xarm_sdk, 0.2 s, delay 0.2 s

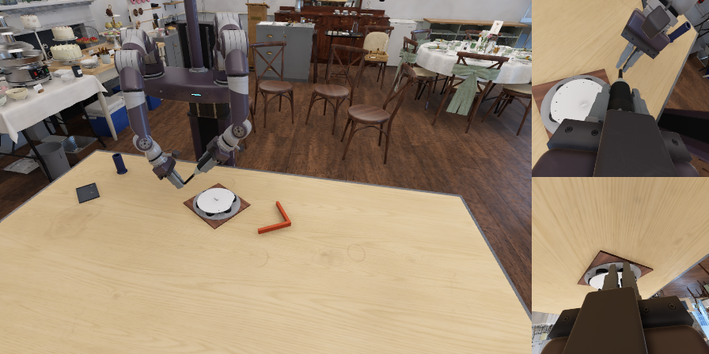R 424 74 73, -10 45 -89, -98 -21 0, 12. L 401 183 170, 13 -68 -72, -85 -45 26, 38. Base. Camera 1240 593 782, -79 -15 -59, -20 98 2
right.set_servo_cartesian([423.8, 74.1, 72.7, -179.9, 27.5, -77.7])
right.set_gripper_position(106)
left.set_servo_cartesian([401.4, 182.9, 169.8, 160.1, -39.7, -49.3])
left.set_gripper_position(341)
base.move(0.0, 0.0, 0.0)

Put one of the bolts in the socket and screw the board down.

right.set_servo_cartesian([423.1, 71.9, 76.6, -180.0, 27.5, -77.7])
left.set_servo_cartesian([400.3, 191.0, 178.8, 160.0, -39.8, -49.2])
left.set_gripper_position(251)
base.move(0.0, 0.2, 0.0)
